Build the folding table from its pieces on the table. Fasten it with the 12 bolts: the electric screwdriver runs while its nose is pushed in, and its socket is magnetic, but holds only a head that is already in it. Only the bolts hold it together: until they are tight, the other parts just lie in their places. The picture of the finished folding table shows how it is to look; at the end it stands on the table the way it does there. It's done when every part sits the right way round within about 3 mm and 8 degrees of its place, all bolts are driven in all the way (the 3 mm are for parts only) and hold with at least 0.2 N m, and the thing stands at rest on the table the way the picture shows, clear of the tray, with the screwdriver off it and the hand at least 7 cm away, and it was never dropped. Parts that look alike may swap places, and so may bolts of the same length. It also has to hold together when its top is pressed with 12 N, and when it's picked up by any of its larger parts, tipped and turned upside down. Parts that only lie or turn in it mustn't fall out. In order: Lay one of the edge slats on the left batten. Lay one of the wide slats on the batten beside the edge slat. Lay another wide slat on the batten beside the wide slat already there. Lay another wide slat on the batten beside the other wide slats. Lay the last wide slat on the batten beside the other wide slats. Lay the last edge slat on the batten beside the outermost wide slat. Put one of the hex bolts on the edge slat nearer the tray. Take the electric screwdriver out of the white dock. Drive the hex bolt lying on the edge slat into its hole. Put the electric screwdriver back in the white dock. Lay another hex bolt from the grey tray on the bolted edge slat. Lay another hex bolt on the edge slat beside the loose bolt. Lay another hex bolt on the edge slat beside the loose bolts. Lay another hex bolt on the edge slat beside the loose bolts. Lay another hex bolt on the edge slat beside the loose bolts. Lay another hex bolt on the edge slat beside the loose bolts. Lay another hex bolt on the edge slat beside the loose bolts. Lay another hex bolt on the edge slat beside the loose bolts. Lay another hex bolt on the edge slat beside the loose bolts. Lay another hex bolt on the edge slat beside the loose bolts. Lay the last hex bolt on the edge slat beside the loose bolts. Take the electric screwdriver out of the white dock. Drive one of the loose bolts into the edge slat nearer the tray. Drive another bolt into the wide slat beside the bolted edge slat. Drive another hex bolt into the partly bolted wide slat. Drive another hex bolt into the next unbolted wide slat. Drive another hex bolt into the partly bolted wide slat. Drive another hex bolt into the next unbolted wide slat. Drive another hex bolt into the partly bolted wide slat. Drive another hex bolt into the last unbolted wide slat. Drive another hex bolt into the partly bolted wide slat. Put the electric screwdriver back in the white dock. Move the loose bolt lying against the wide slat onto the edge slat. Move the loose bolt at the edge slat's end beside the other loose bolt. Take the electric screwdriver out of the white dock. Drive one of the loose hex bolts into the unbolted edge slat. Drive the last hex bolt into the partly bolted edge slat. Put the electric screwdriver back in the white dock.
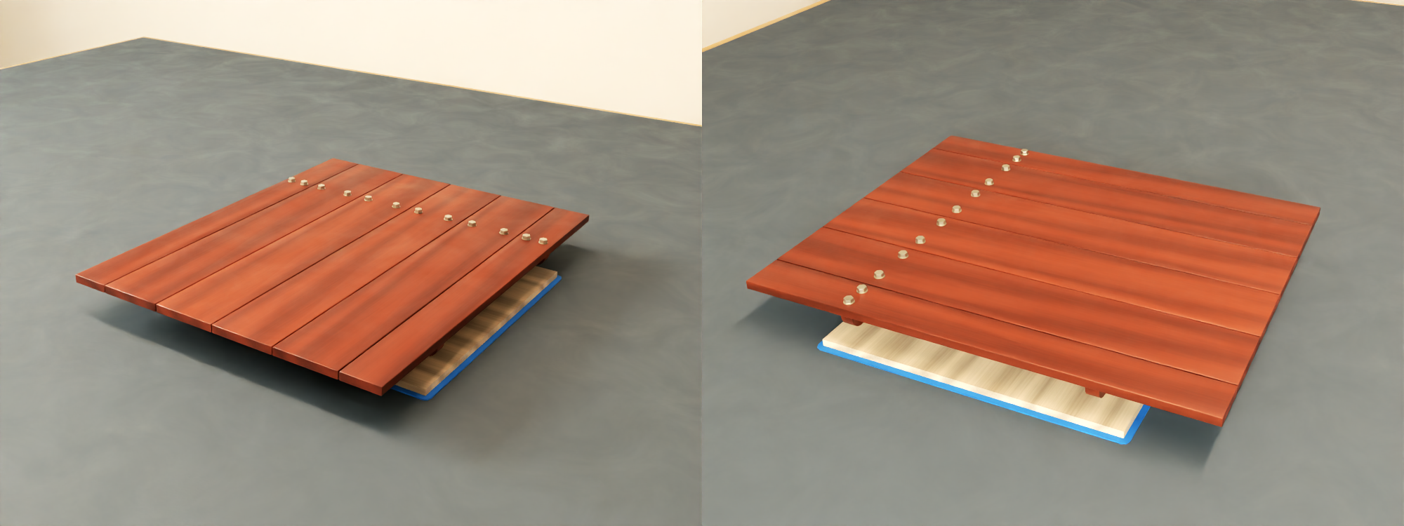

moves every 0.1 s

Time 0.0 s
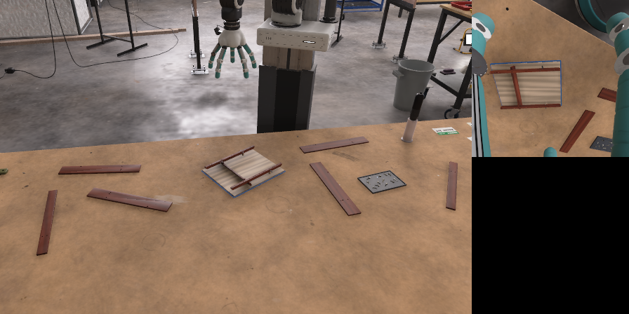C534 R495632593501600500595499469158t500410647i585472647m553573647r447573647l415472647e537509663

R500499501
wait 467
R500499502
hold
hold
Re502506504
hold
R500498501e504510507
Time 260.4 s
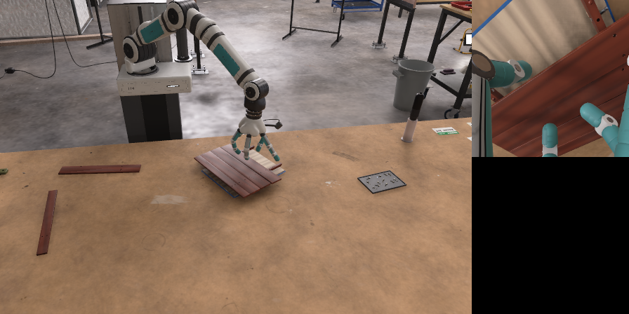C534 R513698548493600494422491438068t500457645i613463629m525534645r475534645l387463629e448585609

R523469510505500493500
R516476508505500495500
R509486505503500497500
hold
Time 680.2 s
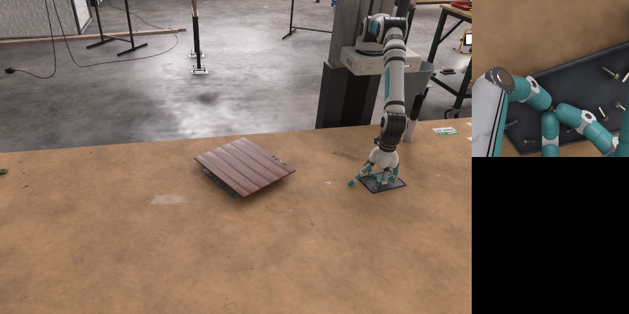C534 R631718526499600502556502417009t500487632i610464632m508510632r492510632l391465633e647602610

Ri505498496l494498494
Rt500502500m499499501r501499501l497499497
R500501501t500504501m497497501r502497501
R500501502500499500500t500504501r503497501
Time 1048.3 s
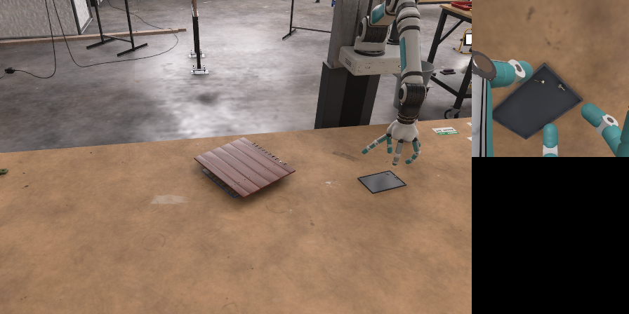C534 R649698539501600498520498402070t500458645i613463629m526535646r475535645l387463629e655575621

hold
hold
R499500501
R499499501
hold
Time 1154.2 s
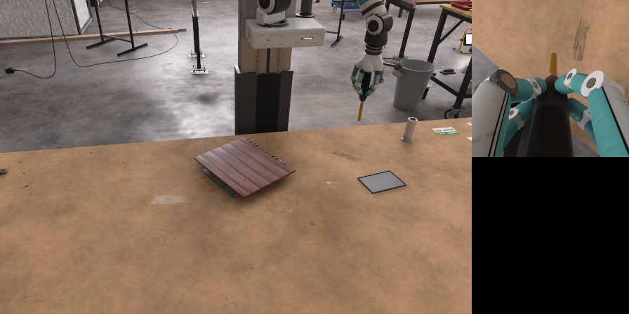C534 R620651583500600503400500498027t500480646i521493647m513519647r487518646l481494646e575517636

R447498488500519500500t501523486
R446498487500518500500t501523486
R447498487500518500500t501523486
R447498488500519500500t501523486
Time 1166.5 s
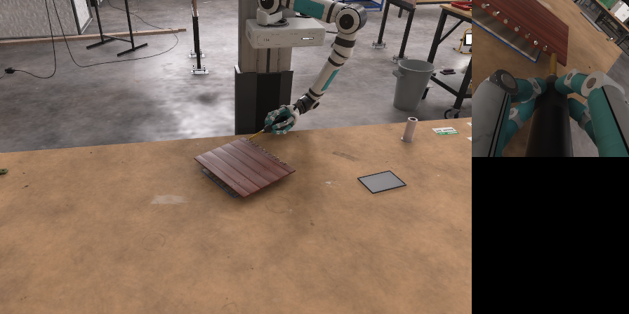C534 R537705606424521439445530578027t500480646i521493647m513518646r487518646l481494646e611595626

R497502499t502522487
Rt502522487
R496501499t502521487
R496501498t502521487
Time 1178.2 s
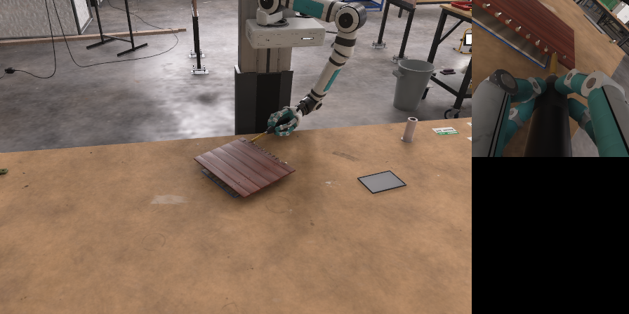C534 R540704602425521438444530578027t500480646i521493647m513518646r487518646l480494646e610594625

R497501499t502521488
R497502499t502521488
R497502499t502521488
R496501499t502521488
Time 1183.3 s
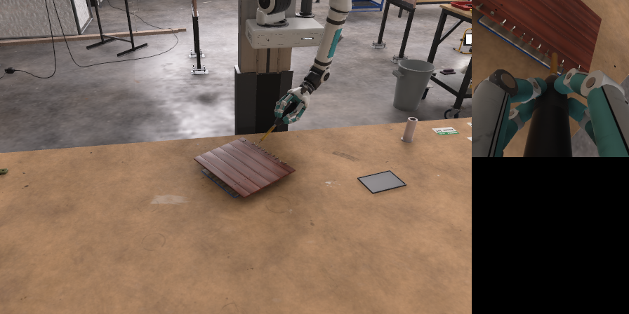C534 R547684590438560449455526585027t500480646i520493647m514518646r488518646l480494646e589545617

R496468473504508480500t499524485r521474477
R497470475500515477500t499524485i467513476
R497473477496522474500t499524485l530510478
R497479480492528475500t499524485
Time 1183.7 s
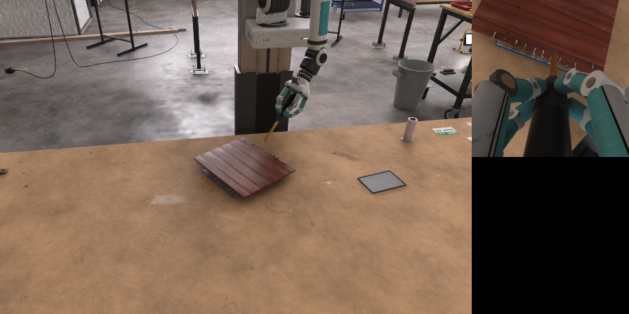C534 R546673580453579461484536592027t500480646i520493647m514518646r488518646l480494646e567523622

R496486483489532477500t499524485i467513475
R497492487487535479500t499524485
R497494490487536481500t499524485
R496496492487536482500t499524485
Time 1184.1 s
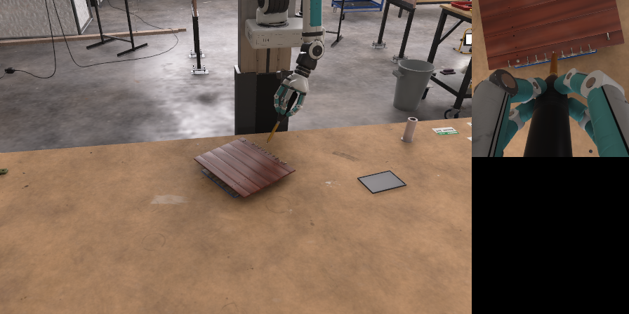C534 R546669573462587468542547578027t500480646i520493647m514518646r488518646l480494646e559518624

R496497493487536483500t499524485
R496497493488537484500t499524485i467514475
R497496493489537484500t499524485l530509478
R496497493489537484500t499524485
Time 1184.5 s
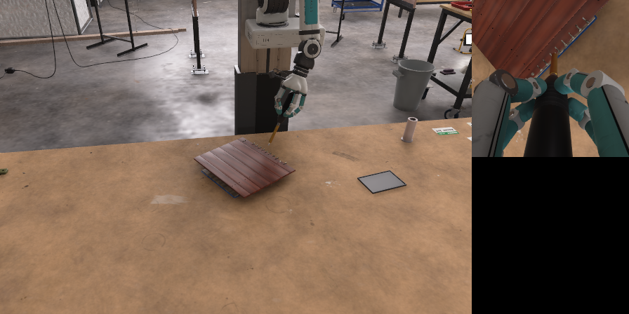C534 R545669570467590472584542534027t500480646i520493647m514518646r488518646l480494646e555517624

R496497493489538484500t499524485
R496496493490538485500t499524485
R496496493491538486500t499524485
R496496492491539486500t499524485
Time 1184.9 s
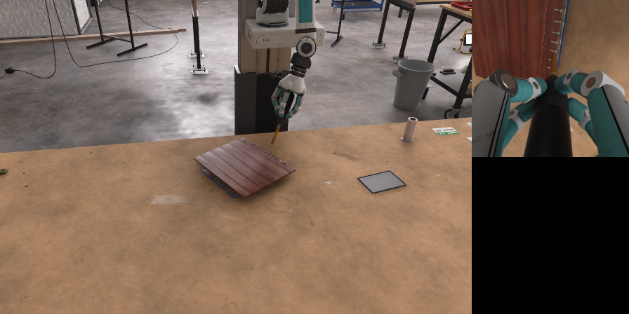C534 R544668567472593476595522476027t500480646i520493647m514518646r488518646l480494646e552517623

R497496492492539486500t499524485
R497497492492539487500t499524485
R497497492493539487500t499524485
R497497492493540487500t499524485
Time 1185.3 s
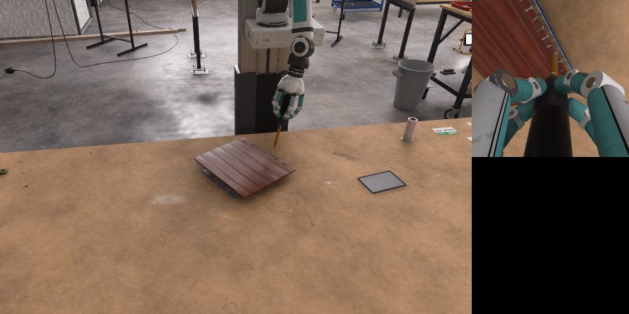C534 R543667563477595480567500426027t500480646i520493647m514518646r488518646l481494646e549517622

R496497492494540488500t499524485
R496497493495540489500t499524485
R497497493495540489500t499524485i467515475
R497497493495540489500t499524485
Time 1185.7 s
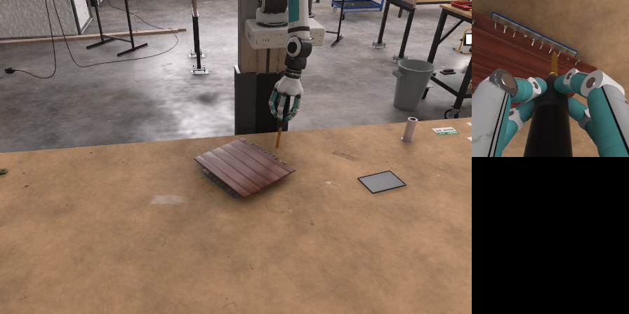C534 R542667559483597484512486402027t500480646i520493647m514518646r488518646l480494646e546518621

R497497492496541490500t499524485
R497497492497541491500t499524485
R497497493497541491500t499524485
R497497493497541491500t499524485
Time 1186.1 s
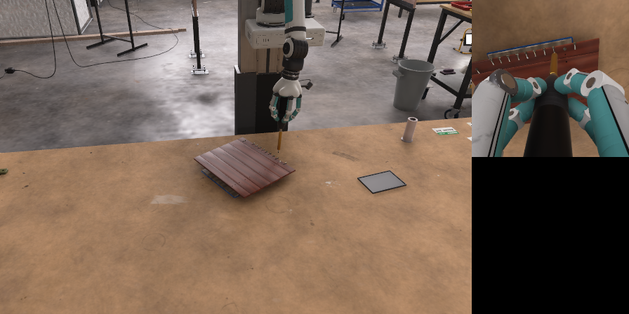C534 R541666555488599488451484414027t500480646i520493647m514518646r488518646l480494646e544519619

R496496493498541492500t499524485
R496496492499541492500t499524485
R496497493500541492500t499524485m483469475
R496497493500542493500t499524485i468515475
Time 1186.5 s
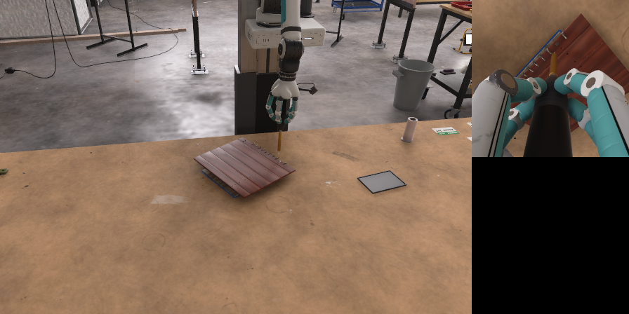C534 R540665552494600492409491459027t500480646i520493647m514518646r488518646l480494646e541521617

R497496493501542494500t499524485
R497496493501541495500t499524485
R497496492502541495500t499524485
R497496492502542495500t499524485
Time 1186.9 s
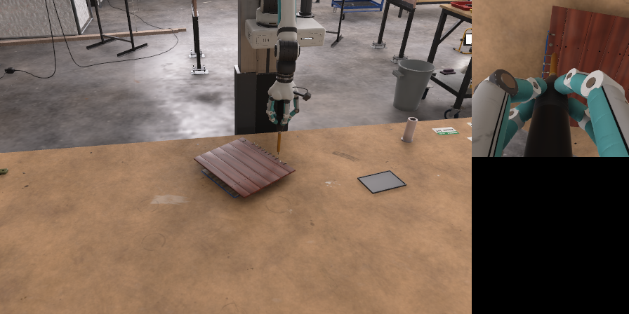C534 R539665549499600497402499519027t500480646i520493647m514518646r488518646l481494646e539523615

R497496492503542496500t499524485
R497497493503542496500t499524485
R496497493504542497500t499524485
R496499493505541497500t499524485
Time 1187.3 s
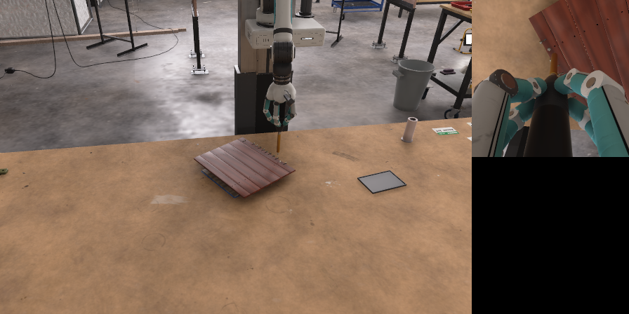C534 R538664545504600502432502573027t500480646i520493647m514518646r488518646l481494646e537526613

R497503493505538498500t499524485
R498510496503525499500t499524485
R500515499501511499500t499524485
R500512501
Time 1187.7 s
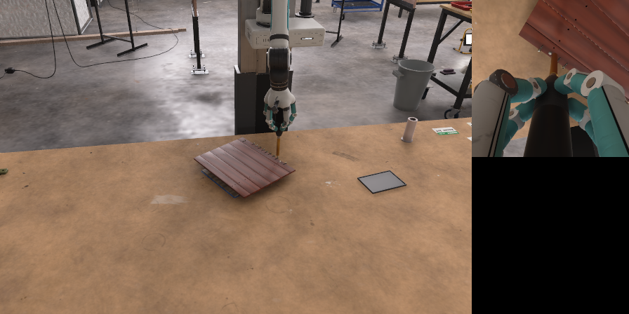C534 R538668543508600505464499593027t500480646i520493647m514518646r488518646l481494646e536530609

Ri468516475
hold
hold
hold
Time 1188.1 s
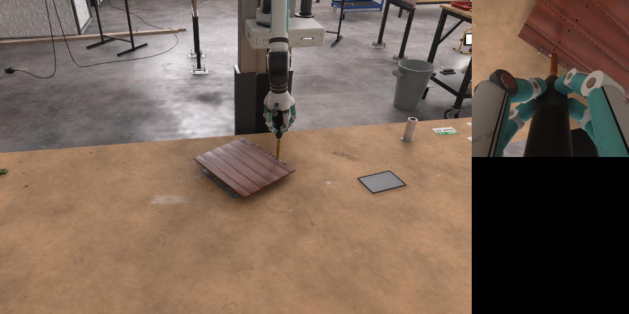C534 R538670543508600504464499593027t500480646i521493647m514518646r488518646l481494646e536531608

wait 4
Rl530509479
R500499501
R500501500
R501503498m483468475
R501503498
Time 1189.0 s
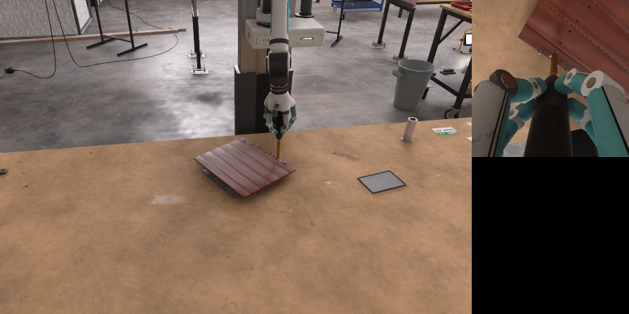C534 R538671542508600504464499593027t500480646i521493647m514518646r488518646l481494646e536532607

R500502500
R499502502
R499502502
R499502501
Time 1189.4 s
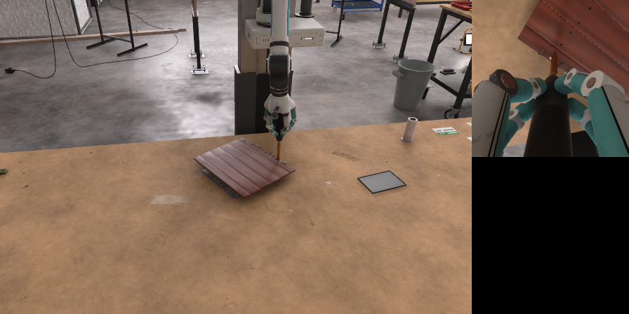C534 R539673542508600505464499593027t500480646i521493647m514518646r488518646l481494646e536533607

R499502500
Rt499523486
hold
Rl529509479
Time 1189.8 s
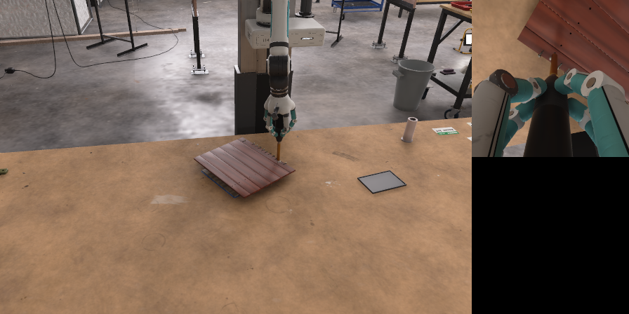C534 R538673542508600505464499593027t500480646i520493647m513518646r488518646l481494646e536533606

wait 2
Rt499523486
Rt499523486
Rt499523486
R500499501t499523486
R500498501t499523486
R499498501t499523486
R499498500t499523486
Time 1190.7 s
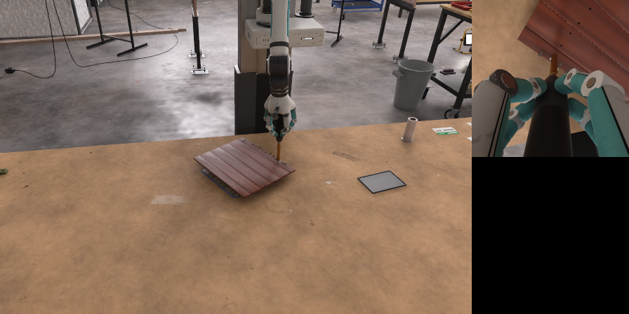C534 R538673542508600505464499593027t500480646i520493647m514518646r488518646l481494646e536533606

Rt499523486
R499499501t499523486
R499500501t499523486
R499501501t499523486
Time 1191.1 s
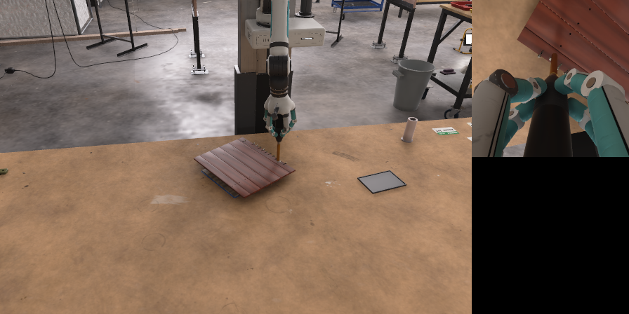C534 R538673542508600505464499593027t500480646i521493647m514518646r488518646l481494646e536534606

Rt499523486
Rt499523486
Rt499523486
Rt499523486
Rt499523486
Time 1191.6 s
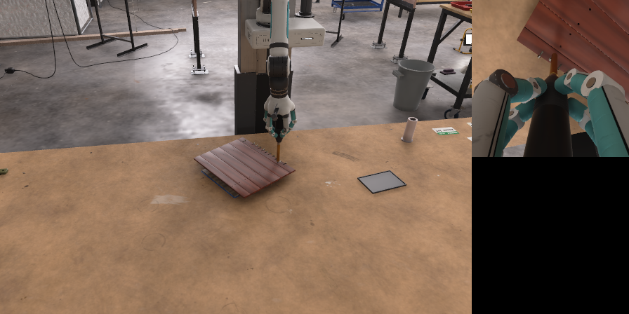C534 R538673542508600505464499593027t500480646i520493647m514518646r488518646l481494646e536534606

Rt499523486
Rt499523486
R500499501t499523486
R500502501t499523486
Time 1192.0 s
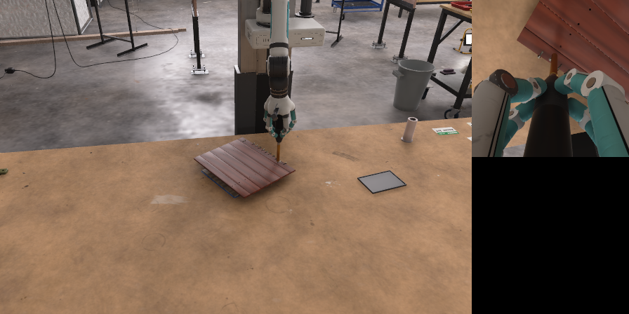C534 R538674542508600505464499593027t500480646i521493647m514518646r488518646l481494646e536534606

R500505501t499523486
R500505502t499523486m484468474
R500504502t499523486
R500505502t499523486
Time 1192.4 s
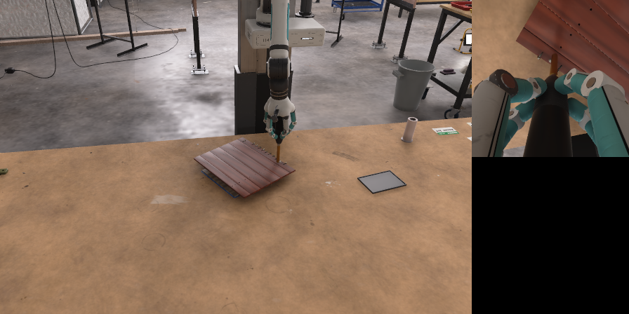C534 R538675542508600504464499593027t500480646i520493647m514518646r488518646l481494646e536535605

R499504502t499523486l529509480
R499504502t499523486
Rt499523486
R500504503t499523486
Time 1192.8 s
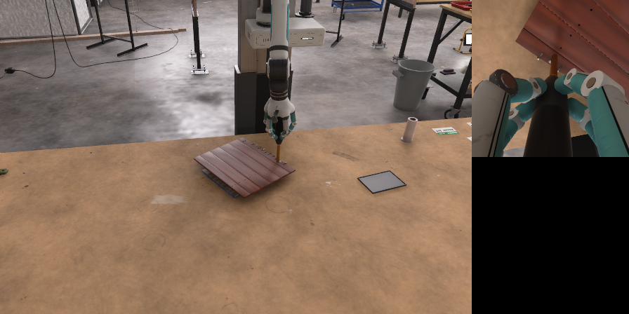C534 R538676542508600504464499593027t500480646i520493647m514518646r488518646l481494646e536535605

R499505503t499523486
R499506502t499523486
Rt499523486
R500507503t499523486i468516475
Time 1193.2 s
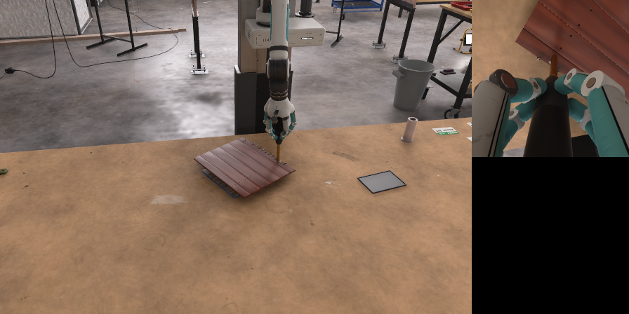C534 R538676542508600504464499593027t500480646i520493647m514518646r488518646l481494646e536536605

R500507503t499523486
R500507503t500524484i466511475m480472477r519473477l530509477
R499508503
Rt500524485r519473478
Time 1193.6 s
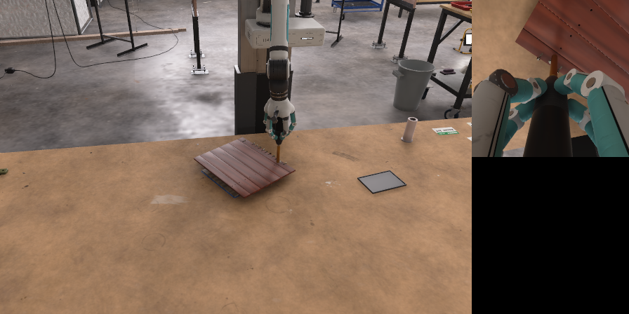C534 R538676542508600504464499593027t500480646i520493646m512519646r487518646l480494645e536536605

R500509504500500500500l530510478
hold
R500510504
hold
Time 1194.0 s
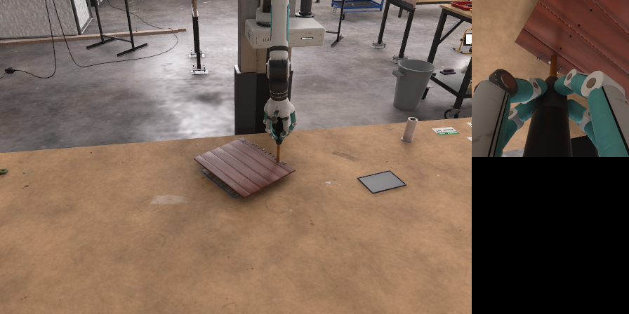C534 R538676542508600504464499593027t500480646i520494646m512519646r486517646l480493645e536536605

hold
R500511503
R500512503
hold
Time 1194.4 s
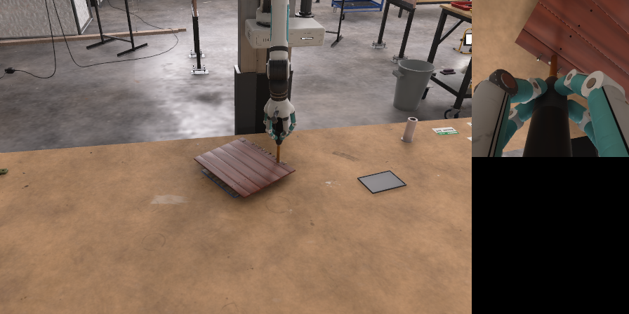C534 R538676542508600504464499593027t500480646i520494646m511519646r486517646l480493645e536536605

R500512504
R500513504
R499513504
R499514504
